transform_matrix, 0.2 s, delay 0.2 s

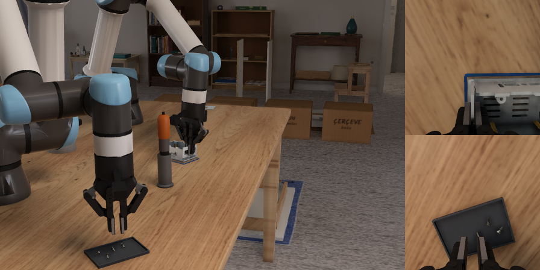R 496 -641 76, 0 1 -100, -87 -50 0, 12. L 467 -12 47, -8 -5 -100, -90 43 5, 2. Camera 910 -1528 524, -25 93 -27, 97 26 0
right matrix: 0.498 -0.867 -0.004 0.496 -0.867 -0.498 0.009 -0.641 -0.009 -0.001 -1.000 0.076; gripper: 0.012
left matrix: -0.423 -0.903 -0.078 0.467 -0.902 0.428 -0.052 -0.012 0.080 0.049 -0.996 0.047; gripper: 0.002

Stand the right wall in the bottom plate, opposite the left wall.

right matrix: 0.498 -0.867 -0.004 0.496 -0.867 -0.498 0.009 -0.641 -0.010 -0.001 -1.000 0.076
left matrix: -0.423 -0.903 -0.078 0.466 -0.903 0.427 -0.053 -0.011 0.081 0.049 -0.996 0.044; gripper: 0.000
